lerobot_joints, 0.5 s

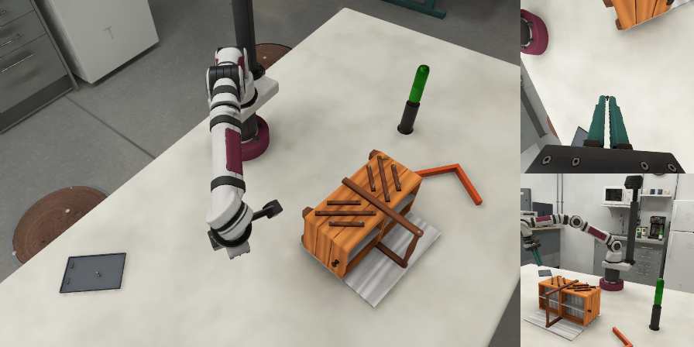R joints 47 56 45 -45 121 31, 308 -351 181, -27 19 -94, 83 -45 -33, 6. Camera 645 -603 921, -44 45 -78, 77 64 -6
{"j1.pos": 46.7, "j2.pos": 55.8, "j3.pos": 45.0, "j4.pos": -45.2, "j5.pos": 121.5, "j6.pos": 30.6, "grip.pos": 8}

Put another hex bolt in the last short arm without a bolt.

{"j1.pos": 40.1, "j2.pos": 55.9, "j3.pos": 42.3, "j4.pos": -40.1, "j5.pos": 135.5, "j6.pos": 4.5, "grip.pos": 4}
